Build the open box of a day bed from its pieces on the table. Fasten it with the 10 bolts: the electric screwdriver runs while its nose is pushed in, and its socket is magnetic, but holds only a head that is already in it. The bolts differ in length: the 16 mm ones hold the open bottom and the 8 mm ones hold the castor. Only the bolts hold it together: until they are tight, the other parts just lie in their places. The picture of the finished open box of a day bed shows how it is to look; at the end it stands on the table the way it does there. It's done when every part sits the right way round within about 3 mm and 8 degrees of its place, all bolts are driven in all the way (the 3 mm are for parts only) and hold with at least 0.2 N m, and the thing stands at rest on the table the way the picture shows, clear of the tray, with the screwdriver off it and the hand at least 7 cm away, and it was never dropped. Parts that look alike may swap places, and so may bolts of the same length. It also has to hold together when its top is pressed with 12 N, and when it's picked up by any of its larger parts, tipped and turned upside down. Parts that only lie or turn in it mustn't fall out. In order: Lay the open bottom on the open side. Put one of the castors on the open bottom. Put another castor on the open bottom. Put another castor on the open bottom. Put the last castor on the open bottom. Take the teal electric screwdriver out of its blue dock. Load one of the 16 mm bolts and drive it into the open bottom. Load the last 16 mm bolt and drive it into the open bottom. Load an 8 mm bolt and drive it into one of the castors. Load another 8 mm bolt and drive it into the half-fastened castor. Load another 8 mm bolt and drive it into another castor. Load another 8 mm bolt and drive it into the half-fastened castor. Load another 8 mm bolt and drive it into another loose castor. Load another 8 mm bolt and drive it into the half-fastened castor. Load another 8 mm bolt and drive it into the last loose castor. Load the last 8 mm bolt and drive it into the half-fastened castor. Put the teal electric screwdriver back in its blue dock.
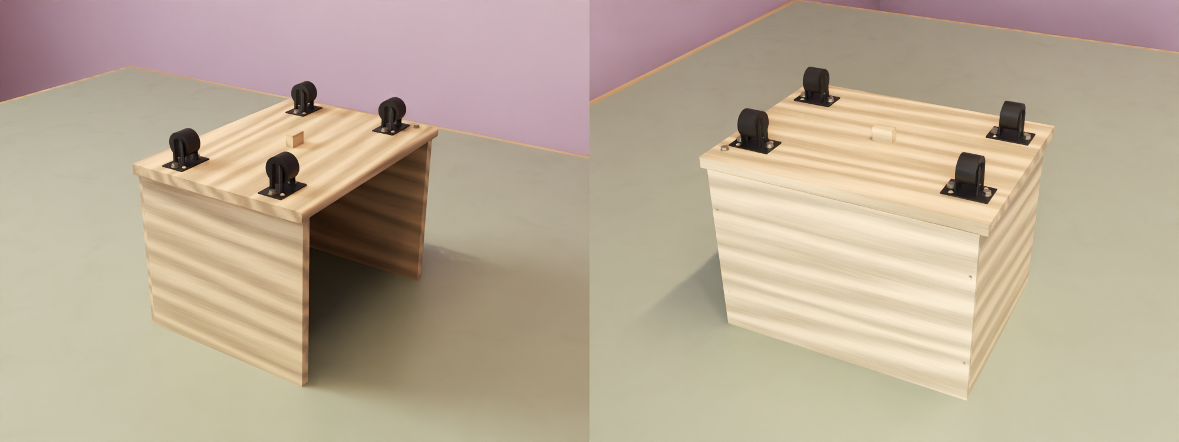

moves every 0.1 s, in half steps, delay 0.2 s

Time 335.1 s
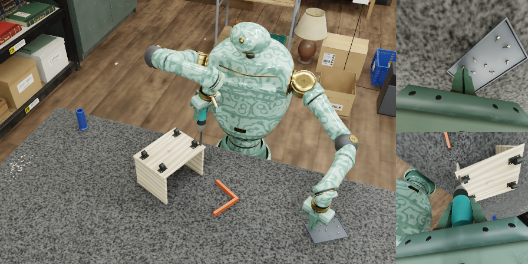C541 R509751558483597519424499436037e464705595 L621831484501600500573500431002e658775545

hold
hold
hold
R500512500
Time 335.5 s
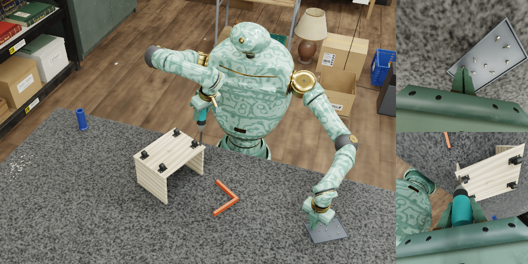C541 R509751558483597519424499435037e464705595 L621831484501600500573500431002e658775545

hold
hold
hold
hold
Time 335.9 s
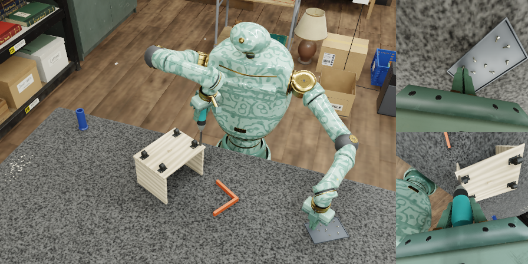C541 R509751558483597519424499436037e464705595 L621831484501600500573500431002e658775545

hold
hold
hold
R500512500
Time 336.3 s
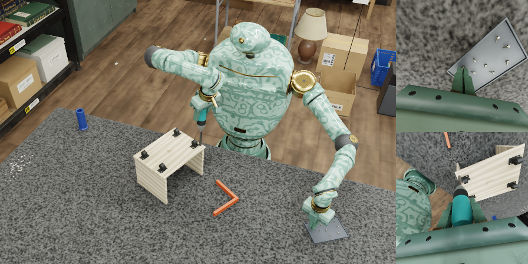C541 R509751558483597519424499435037e464705595 L621831484501600500573500431002e658775545

hold
hold
hold
hold
